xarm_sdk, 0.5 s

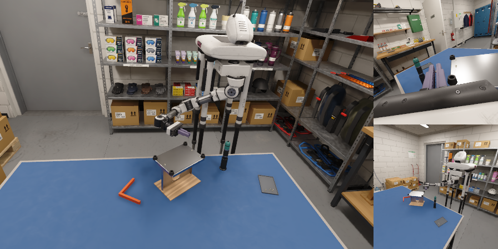R 565 -361 1001, 66 75 -3, 75 -66 1, 5. Base. Camera 1639 -561 1700, -85 15 -50, 14 99 7
arm.set_servo_cartesian([565.1, -360.7, 1001.5, 168.8, -88.5, 59.7])
arm.set_gripper_position(40)
base.move(0.0, 0.0, 0.0)

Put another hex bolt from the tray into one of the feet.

arm.set_servo_cartesian([588.5, -380.5, 994.3, 168.9, -88.5, 59.5])
arm.set_gripper_position(0)
base.move(-0.1, -0.2, 0.0)
